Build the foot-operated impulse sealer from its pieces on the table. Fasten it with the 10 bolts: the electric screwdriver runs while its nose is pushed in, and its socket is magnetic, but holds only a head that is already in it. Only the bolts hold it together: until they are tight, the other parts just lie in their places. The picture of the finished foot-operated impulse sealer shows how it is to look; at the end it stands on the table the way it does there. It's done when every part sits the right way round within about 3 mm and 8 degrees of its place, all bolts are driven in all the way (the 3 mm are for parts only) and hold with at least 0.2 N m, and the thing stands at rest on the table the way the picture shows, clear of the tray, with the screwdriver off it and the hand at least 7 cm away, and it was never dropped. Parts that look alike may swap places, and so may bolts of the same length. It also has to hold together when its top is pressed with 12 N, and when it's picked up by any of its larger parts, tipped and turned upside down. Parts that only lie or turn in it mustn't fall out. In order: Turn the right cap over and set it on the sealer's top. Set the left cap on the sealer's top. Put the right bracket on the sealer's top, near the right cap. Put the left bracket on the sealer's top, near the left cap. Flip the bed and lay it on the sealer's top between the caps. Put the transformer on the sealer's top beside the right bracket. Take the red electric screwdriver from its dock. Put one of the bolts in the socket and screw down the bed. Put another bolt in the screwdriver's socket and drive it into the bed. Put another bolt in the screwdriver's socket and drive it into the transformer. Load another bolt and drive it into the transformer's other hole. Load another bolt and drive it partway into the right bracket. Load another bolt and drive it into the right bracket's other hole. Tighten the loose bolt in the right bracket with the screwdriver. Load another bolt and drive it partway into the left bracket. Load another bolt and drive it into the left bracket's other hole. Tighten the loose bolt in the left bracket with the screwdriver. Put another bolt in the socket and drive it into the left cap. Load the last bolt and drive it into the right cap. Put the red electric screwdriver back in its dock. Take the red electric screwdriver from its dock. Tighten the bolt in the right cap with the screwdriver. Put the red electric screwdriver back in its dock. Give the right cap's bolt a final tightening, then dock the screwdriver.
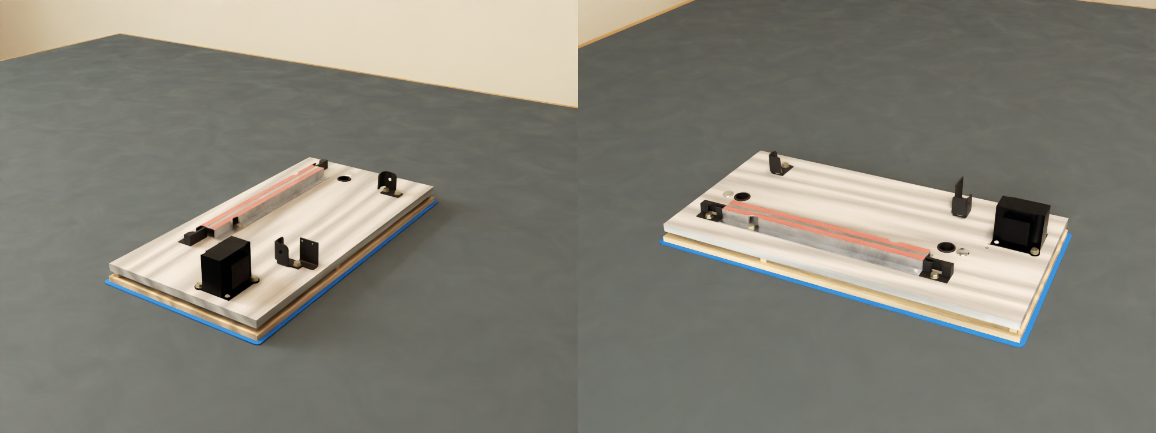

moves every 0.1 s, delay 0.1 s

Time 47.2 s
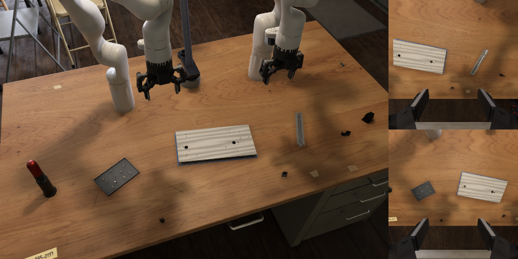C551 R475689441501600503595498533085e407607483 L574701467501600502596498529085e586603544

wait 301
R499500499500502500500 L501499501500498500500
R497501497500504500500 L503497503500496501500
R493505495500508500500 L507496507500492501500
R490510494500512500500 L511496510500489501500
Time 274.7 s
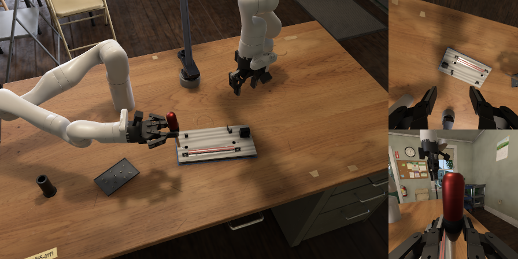C551 R486719431600495503503503400032e333719458 L539699458501600497416499446061e524621534

R549503509499492502500 L494482492500482500500
R548503510499492502500 L496482492500481501500e497508486
R547503510498493503500 L494483492501482501500
R545503509497493503500 L495484492501482500500
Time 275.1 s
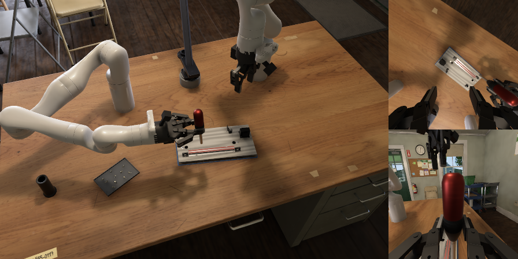C551 R507720436599498517517503401032e351718437 L536691454501600497434499425061e523624530

R541503508496494503500 L494484491500482500500
R536502507496495503500 L493486490500482500500e508501488
R529501506497497503500 L492488489500482501500e512498488
R522500504497498502500 L491490488500481501500e512499487
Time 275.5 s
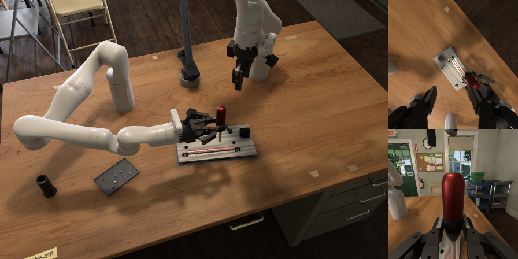C551 R525722440596503526526499404032e369712423 L534684449503600498457499410061e523626524

R515501503 L491496487500481500500e509501487
R509500502 L491503488500482500500
R504500501500500500500 L493510490500482501500e500504492
L494514492500482501500
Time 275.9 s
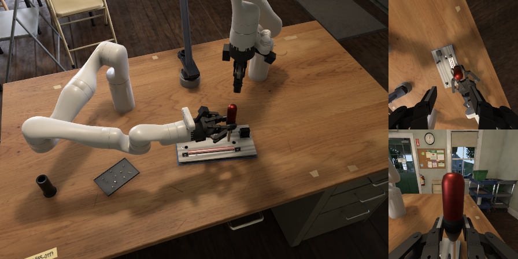C551 R533722441596506528528497404032e377709419 L530682443503600499484499401061e527627518

L496517494500482500500
L497520497500482500500
L499518498499483500500
L499517499500485500500
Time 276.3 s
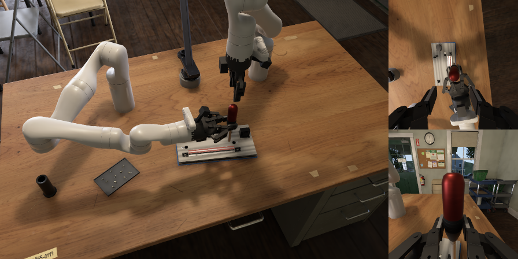C551 R533722441596506528528497404032e377709419 L529689440503600499511499401061e524629517

L499513499500489500500
L500508500500493500500
L499504500499496500500
hold
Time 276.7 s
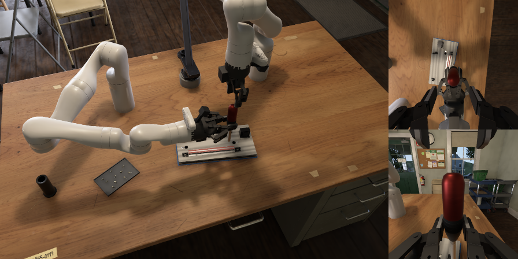C551 R533722441596506528528497404032e377709419 L529695439503600500528499404061e521631517

L500500500
hold
hold
hold
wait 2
